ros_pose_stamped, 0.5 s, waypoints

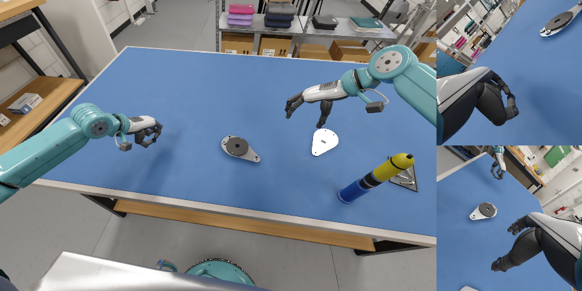R 596 -192 908, 1 0 -100, 34 94 0, 80, tips 16 1 126, 21 95 126, 4 97 125. L 511 303 803, 3 -4 -100, -93 36 -5, 4, tips 18 -34 106, 18 -60 107, 7 -45 63. Base. Head 9 53. Camera 163 12 1299, 59 10 -80, 16 -99 0
right_pose: {position: {x: 0.5964, y: -0.1923, z: 0.9077}, orientation: {x: 0.171, y: 0.985, z: -0.001, w: 0.003}}
right_gripper: {position: 0.0801}
right_thumb: {thumb_x: 0.0155, thumb_y: 0.0008, thumb_z: 0.1257}
right_index: {index_x: 0.0210, index_y: 0.0948, index_z: 0.1265}
right_middle: {middle_x: 0.0041, middle_y: 0.0969, middle_z: 0.1252}
left_pose: {position: {x: 0.5109, y: 0.3029, z: 0.8031}, orientation: {x: -0.565, y: 0.825, z: -0.026, w: 0.003}}
left_gripper: {position: 0.0039}
left_thumb: {thumb_x: 0.0176, thumb_y: -0.0335, thumb_z: 0.1059}
left_index: {index_x: 0.0183, index_y: -0.0601, index_z: 0.1072}
left_middle: {middle_x: 0.0067, middle_y: -0.0448, middle_z: 0.0629}
base: {forward: 0.0000, left: 0.0000, turn_left: 0.000}
head: {pan: 0.160, tilt: 0.931}

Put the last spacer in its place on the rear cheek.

right_pose: {position: {x: 0.5967, y: -0.1923, z: 0.9076}, orientation: {x: 0.171, y: 0.985, z: 0.000, w: 0.003}}
right_gripper: {position: 0.0805}
right_thumb: {thumb_x: 0.0155, thumb_y: 0.0008, thumb_z: 0.1256}
right_index: {index_x: 0.0210, index_y: 0.0948, index_z: 0.1264}
right_middle: {middle_x: 0.0041, middle_y: 0.0974, middle_z: 0.1252}
left_pose: {position: {x: 0.5364, y: 0.1320, z: 0.8062}, orientation: {x: -0.304, y: 0.952, z: -0.043, w: 0.002}}
left_gripper: {position: 0.0000}
left_thumb: {thumb_x: 0.0179, thumb_y: -0.0385, thumb_z: 0.1036}
left_index: {index_x: 0.0191, index_y: -0.0554, index_z: 0.1050}
left_middle: {middle_x: 0.0067, middle_y: -0.0448, middle_z: 0.0628}
base: {forward: 0.0000, left: 0.0001, turn_left: 0.000}
